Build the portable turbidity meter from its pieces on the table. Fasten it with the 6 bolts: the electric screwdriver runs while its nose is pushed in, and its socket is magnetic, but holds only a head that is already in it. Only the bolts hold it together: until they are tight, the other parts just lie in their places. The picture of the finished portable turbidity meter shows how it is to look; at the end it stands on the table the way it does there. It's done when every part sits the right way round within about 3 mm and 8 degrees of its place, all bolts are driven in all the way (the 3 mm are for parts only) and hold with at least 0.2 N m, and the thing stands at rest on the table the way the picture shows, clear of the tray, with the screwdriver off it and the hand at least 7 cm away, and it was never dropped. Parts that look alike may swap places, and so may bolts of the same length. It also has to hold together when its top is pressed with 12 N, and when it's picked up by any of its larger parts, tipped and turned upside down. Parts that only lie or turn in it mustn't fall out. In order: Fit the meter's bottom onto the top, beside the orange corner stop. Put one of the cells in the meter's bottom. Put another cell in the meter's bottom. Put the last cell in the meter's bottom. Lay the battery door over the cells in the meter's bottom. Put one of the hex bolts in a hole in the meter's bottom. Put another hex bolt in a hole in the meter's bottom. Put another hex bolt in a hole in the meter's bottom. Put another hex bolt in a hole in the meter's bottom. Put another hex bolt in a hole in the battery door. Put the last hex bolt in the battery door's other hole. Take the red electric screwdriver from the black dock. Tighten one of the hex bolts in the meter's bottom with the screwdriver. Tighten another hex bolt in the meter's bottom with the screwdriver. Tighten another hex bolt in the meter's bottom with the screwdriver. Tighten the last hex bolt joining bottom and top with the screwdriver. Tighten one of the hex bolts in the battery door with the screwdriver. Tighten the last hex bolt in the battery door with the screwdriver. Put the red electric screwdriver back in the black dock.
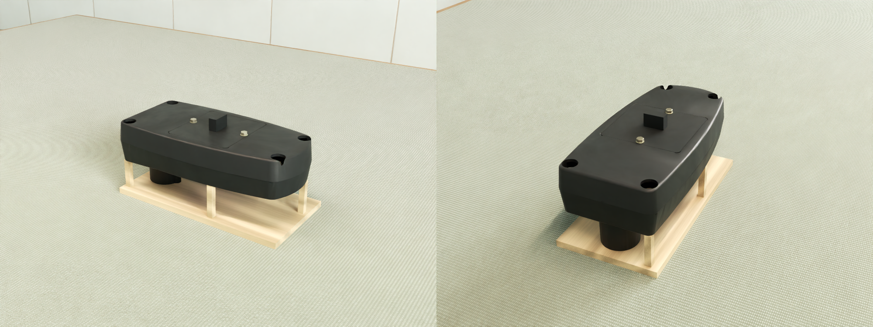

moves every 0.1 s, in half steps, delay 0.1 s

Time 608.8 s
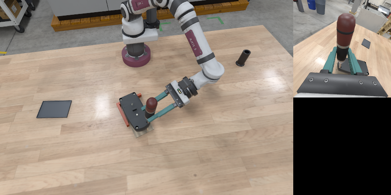C556 R495625319416540463453481586034

R495500493507502495500
R492496495506502493500
R496492500501500497500
R496490501497498499500
R496490501496500500500
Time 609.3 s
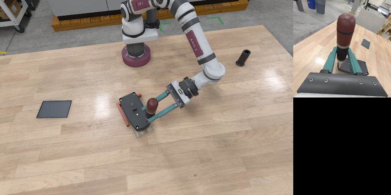C556 R494625318418544464453481586034

R498492501
hold
hold
R500498500
hold
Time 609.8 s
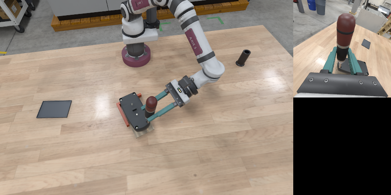C556 R494624318417543464453483587034

hold
hold
hold
hold
hold
